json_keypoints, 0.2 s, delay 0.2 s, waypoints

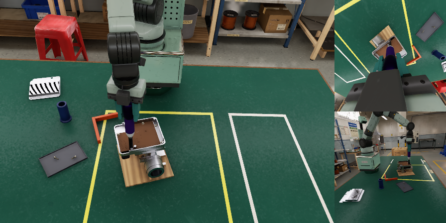R 504 -62 283, -1 0 -100, -18 -98 0, 35. Camera 1090 14 869, -72 4 -70, 1 100 5
{"arm": {"points": [505.2, -62.3, 403.2, 509.1, -35.0, 283.3, 499.1, -88.7, 283.2]}}

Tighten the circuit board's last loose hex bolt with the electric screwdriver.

{"arm": {"points": [505.1, -62.9, 401.1, 508.1, -39.3, 281.2, 499.6, -85.1, 281.0]}}
